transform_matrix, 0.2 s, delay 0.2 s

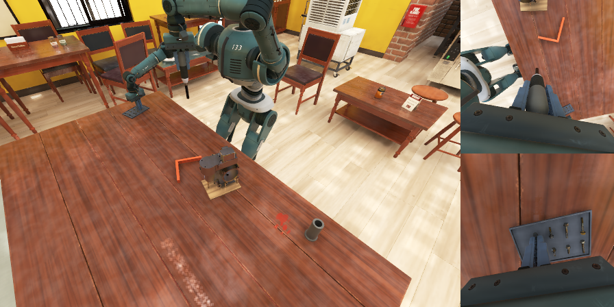R 452 -519 17, -1 0 -100, 96 29 -1, 3. L 374 6 428, 0 0 -100, 87 -50 0, 30. Base. Camera 802 780 766, -48 -53 -70, -75 66 1
right matrix: -0.287 0.958 -0.008 0.452 0.958 0.287 0.003 -0.519 0.006 -0.007 -1.000 0.017; gripper: 0.003
left matrix: 0.496 0.868 0.001 0.374 0.868 -0.496 0.005 0.006 0.005 -0.001 -1.000 0.428; gripper: 0.030
base: 0.000 0.000 0.000

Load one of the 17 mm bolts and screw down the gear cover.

right matrix: -0.282 0.959 -0.008 0.450 0.958 0.283 0.038 -0.507 0.039 0.003 -0.999 0.049; gripper: 0.000
left matrix: 0.496 0.868 0.001 0.373 0.868 -0.496 0.005 0.006 0.005 -0.001 -1.000 0.429; gripper: 0.000
